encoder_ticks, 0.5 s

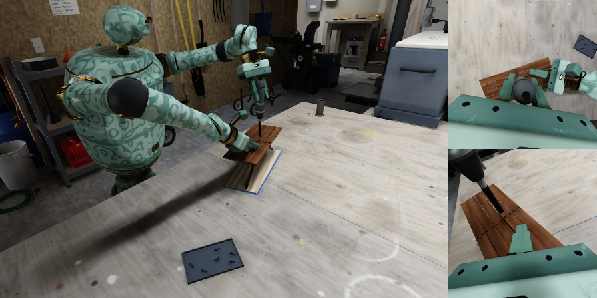R joints 117 26 -130 103 22 -18 -84, 597 -16 138, 52 62 -59, 77 -64 1, 0. L joints 110 22 -78 83 117 -101 54, 606 45 304, 32 -25 -91, -64 -77 0, 31. Torso joints 247. Base. Camera 782 -847 601, -30 82 -48, 95 31 -6
3378,2345,570,3218,2298,1842,1092,0,3300,2296,1161,2998,3384,901,2662,31,247,0,0,2048

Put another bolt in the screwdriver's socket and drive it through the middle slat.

3385,2348,567,3223,2300,1843,1092,14,3309,2294,1162,2992,3394,895,2663,0,247,0,0,2048
